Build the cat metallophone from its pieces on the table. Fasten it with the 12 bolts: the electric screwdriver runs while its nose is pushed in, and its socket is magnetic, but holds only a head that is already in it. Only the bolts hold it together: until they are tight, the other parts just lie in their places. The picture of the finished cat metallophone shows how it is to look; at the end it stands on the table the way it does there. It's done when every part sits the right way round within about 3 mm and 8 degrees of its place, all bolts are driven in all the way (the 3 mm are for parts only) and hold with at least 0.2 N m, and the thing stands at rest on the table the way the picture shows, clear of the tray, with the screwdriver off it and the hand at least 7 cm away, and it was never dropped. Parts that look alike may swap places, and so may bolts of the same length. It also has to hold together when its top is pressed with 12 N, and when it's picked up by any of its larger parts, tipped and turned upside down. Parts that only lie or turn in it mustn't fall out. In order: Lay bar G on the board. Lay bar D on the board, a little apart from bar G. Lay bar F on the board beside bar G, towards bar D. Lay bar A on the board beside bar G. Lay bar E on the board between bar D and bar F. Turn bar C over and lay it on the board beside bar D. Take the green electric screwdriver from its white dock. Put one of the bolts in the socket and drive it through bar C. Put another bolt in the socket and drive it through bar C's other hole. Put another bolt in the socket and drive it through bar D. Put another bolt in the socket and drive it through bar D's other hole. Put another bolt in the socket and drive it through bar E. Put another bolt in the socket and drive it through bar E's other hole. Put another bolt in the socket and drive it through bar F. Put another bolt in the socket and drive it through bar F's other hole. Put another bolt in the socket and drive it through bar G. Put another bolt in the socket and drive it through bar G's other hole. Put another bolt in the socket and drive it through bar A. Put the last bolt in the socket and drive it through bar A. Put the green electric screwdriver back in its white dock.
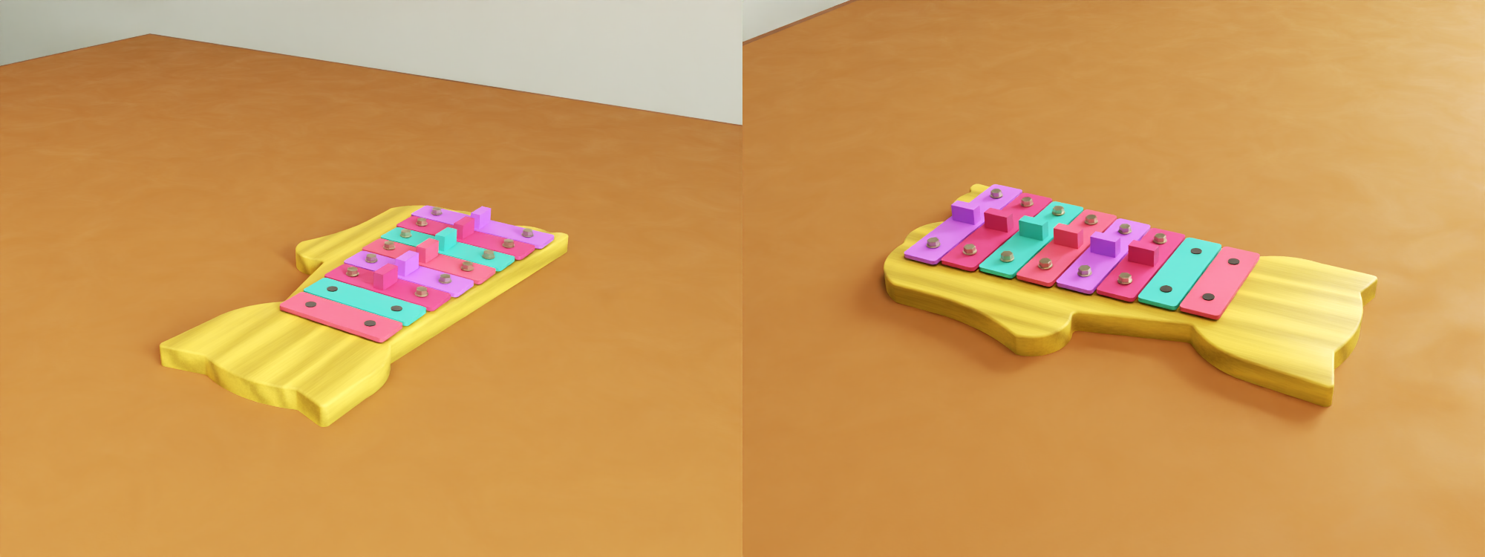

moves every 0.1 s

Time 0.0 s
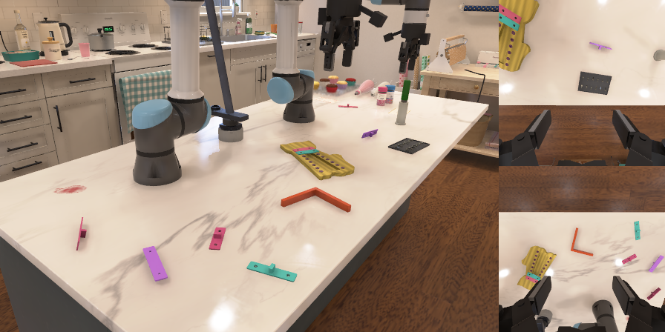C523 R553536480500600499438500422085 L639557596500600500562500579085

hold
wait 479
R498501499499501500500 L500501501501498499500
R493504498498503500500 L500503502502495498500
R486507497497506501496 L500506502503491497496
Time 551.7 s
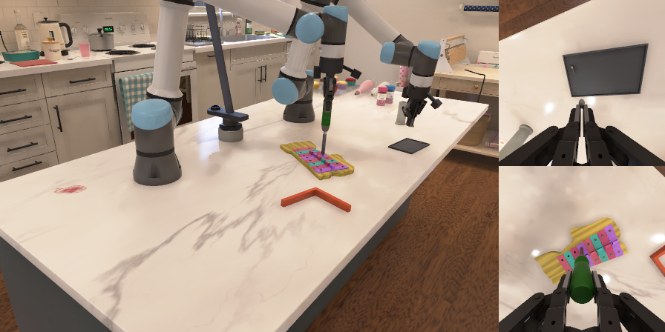C523 R566581564500600499490499401029 L658608614501598519419512443003

R500506501 L483491481485508497500
R500506501 L483498481484507497500
L483501481484507496500
R500505500 L484502481484508496500
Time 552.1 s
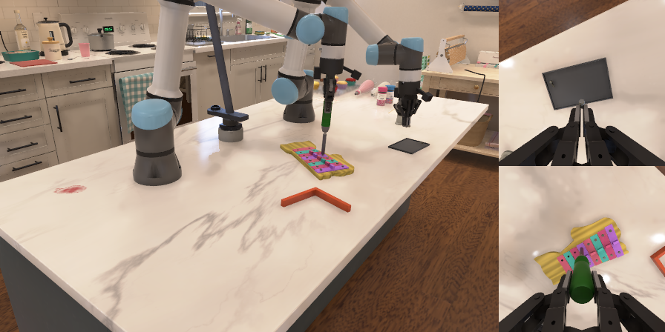C523 R566581564500600499490499401029 L650606604508599492412504452003

L484502481484508497500
L482502481484508497500
L482500481484508496500
R499505499 L483500481484507497500
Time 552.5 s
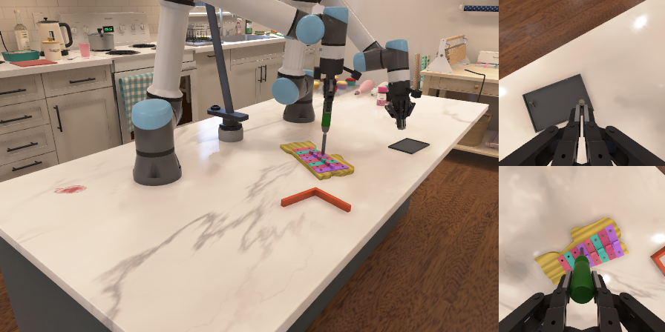C523 R566581564500600499490499401029 L643606597511595471408499462003

L484502481484507497500
R500505500 L483502481484508497500
L482501481484508497500
R499505500 L483500481484508497500
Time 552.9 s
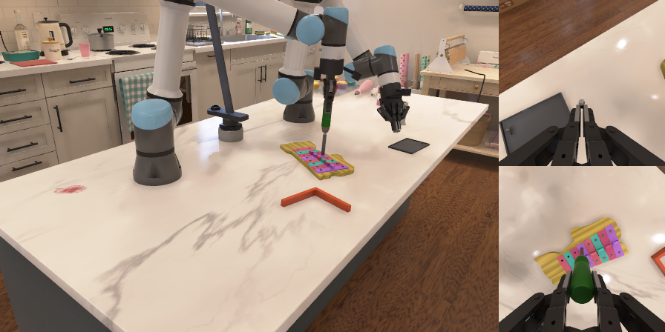C523 R566582564499600500490500401029 L634606588511584447403496474003

R499506500 L483500481484508497500
L483501481484508496500
L484501481484508497500
L483501480483508497500
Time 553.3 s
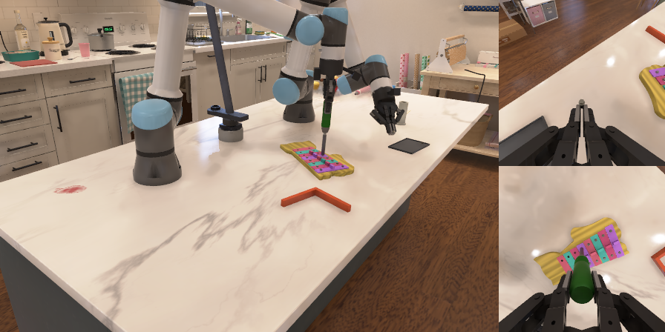C523 R566582564500600500490500401029 L627606579508569428401498487003

L483501480483508497500
L483501481484508497500
L483501483484508497500
L485501486486507497500
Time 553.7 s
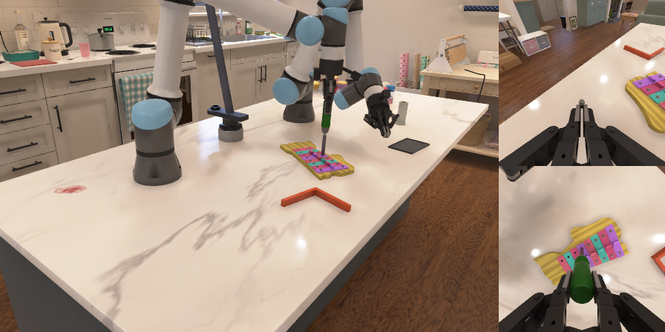C523 R566582564500600500490500401029 L620606572502551414400501498003

L490501489490505498500
L495501494494503500500
L499501498
hold
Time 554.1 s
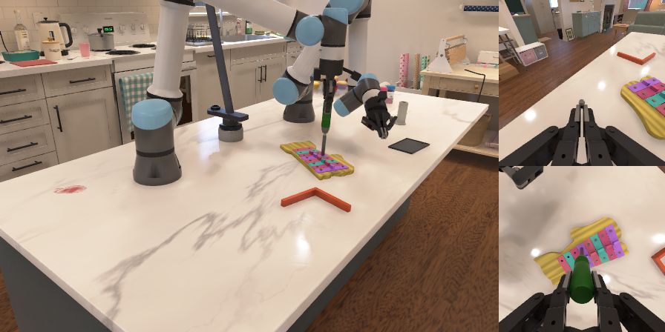C523 R566582564500600500490500401029 L618606569500545411400502501003

L500501500499500500500
hold
L500500500
hold
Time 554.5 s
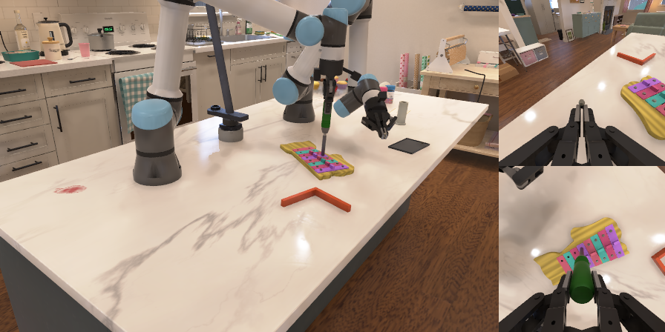C523 R566582564500600500490500401029 L618606569500544410400502501003

hold
hold
hold
hold
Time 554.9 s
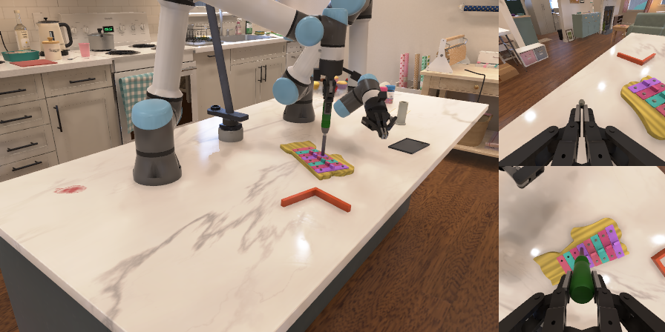C523 R566582564500600500490500400029 L618606569500544410400502501003

hold
hold
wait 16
R500501499
R500497499
